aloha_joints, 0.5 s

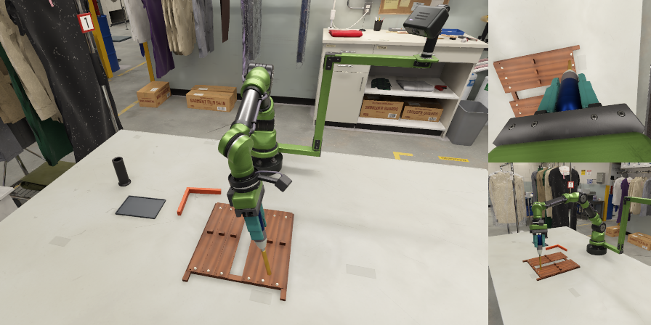R joints -7 37 -6 67 -6 85 61, 531 87 187, 8 24 -97, 100 2 9, 34. Camera 987 174 691, -80 -21 -56, -24 97 -2
[-0.130, 0.649, -0.109, 1.174, -0.106, 1.484, 1.066, 0.36]

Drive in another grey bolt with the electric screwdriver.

[-0.280, 0.764, -0.192, 0.965, -0.368, 1.697, 1.143, 0.26]
